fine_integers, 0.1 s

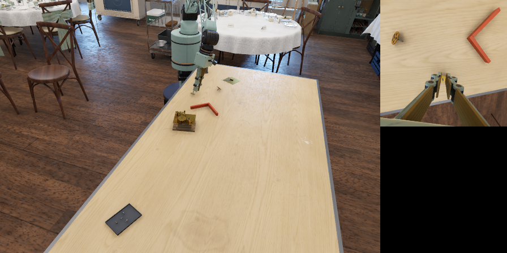R -2 -962 55, -21 -7 -97, -59 -79 18, 15. Base. Camera -211 -2501 867, 9 80 -59, 100 -9 2
-226,-96192,5490,28380,-9575,-2750,1459,0,0,0

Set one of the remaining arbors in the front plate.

-933,-96053,3790,28453,-9580,-2892,1457,-3,-11,0
